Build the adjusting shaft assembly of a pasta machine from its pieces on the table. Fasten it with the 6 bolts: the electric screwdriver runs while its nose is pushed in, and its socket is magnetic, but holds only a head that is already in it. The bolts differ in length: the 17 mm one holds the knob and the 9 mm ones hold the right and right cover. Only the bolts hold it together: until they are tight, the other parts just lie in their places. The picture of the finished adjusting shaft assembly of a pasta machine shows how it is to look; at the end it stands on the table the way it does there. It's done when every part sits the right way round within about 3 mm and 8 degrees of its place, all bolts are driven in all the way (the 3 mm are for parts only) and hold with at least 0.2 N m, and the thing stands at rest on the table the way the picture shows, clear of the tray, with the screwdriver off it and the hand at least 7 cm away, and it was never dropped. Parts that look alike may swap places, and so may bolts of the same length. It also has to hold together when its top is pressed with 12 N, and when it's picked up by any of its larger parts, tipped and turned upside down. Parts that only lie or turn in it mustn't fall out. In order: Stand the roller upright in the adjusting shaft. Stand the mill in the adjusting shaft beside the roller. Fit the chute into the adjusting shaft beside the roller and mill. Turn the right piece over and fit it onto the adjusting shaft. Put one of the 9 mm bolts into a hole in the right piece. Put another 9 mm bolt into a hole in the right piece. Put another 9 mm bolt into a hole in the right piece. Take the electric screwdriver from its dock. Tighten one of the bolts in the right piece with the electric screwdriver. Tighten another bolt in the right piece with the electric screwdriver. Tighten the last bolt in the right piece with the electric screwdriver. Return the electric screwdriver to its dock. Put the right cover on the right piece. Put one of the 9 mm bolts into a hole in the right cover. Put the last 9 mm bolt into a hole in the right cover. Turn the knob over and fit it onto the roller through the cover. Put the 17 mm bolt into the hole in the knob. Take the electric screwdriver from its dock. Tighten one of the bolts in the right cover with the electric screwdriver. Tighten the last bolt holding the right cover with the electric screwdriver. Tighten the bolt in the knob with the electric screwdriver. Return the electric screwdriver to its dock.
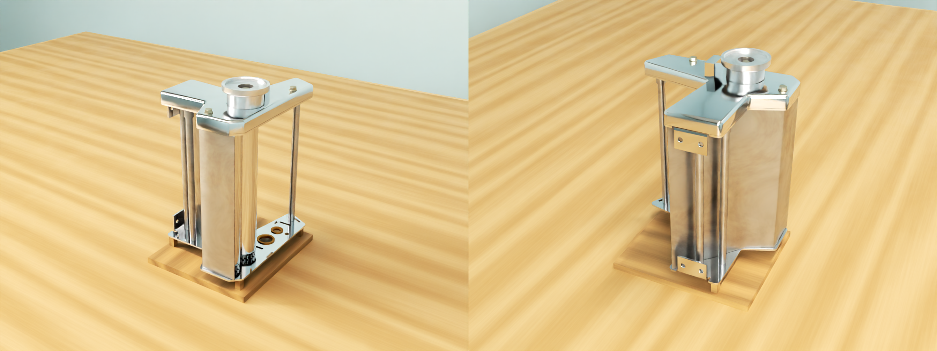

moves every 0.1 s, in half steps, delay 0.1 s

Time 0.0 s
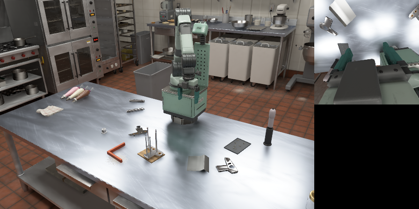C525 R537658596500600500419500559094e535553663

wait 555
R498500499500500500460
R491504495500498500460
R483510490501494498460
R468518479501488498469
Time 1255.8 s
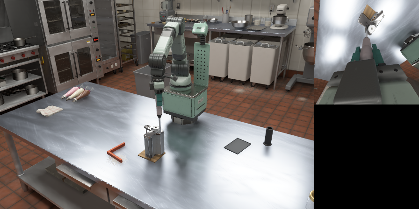C525 R496650573499600500488500599034e523562644

R490470513
R482472520
R476478526
R475484527
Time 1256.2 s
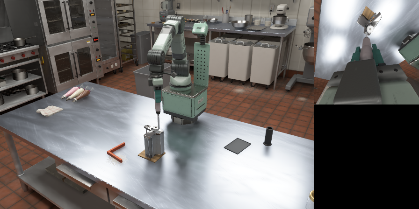C525 R494646575499600500488500599034e523560647

R480492523
R486498517
hold
hold
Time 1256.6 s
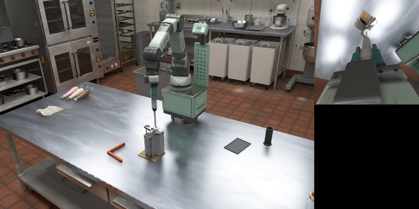C525 R490644580500600500488500599034e522559650

hold
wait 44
R500498500499500502500
R499498502
R500498504497500501500
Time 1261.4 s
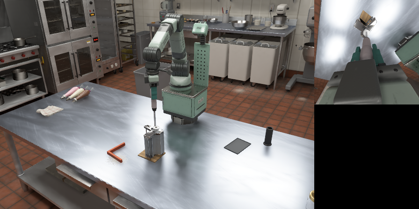C525 R489644580499600500488500599034e522558651

R500500507496500500500
R503502511494500499500
R503502511495500497500
R502500508497500498500
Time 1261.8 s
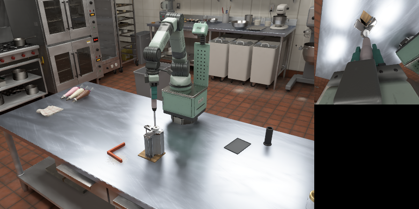C525 R490645582499600497488503599034e523557653

R501498505497500501500
R500498504
hold
hold
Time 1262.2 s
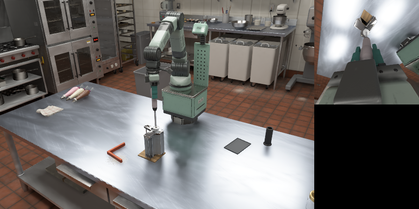C525 R490645583500600495488505599034e523556655

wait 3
R501500498
R501502498
R501504498
R501504498
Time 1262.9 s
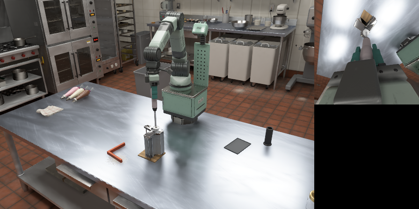C525 R490645583500600495488505599034e523556655

R501504498
R500504500
R500498500
hold
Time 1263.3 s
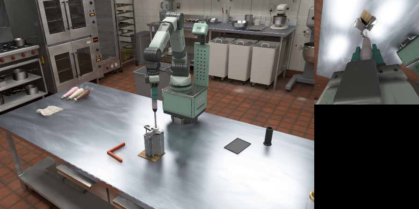C525 R490646583500600495488505599034e523557655

hold
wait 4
R499498502
hold
R499498502
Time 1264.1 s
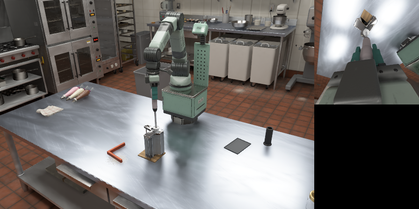C525 R490646583500600494488506599034e523556655

R499498502
hold
R499498502
hold
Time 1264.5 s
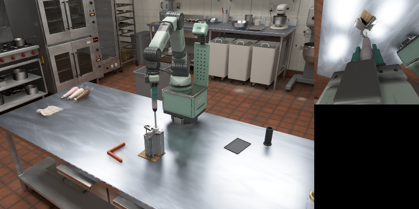C525 R490646583500600494488506599034e523556655

hold
hold
hold
R500504500
R500510500
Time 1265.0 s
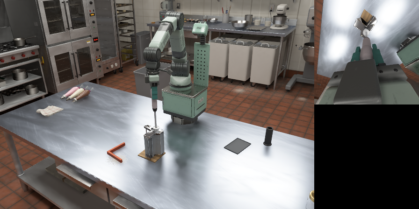C525 R490646583500600494488506599034e523556655

R500514500
R499516502
hold
hold
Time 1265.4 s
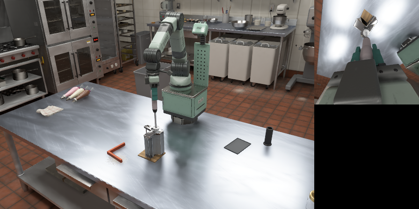C525 R490647583500600494488506599034e522557654

hold
R499510502
hold
hold
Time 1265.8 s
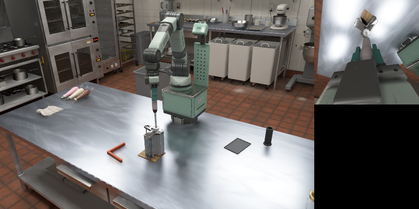C525 R490647583501600494487506599034e522557654

hold
hold
R499508502
hold
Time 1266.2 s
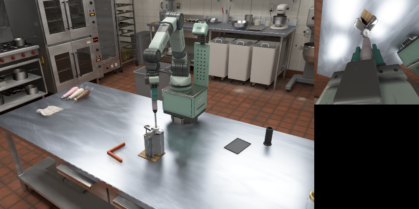C525 R490647583501600494487506599034e522557654

hold
hold
hold
R499504502
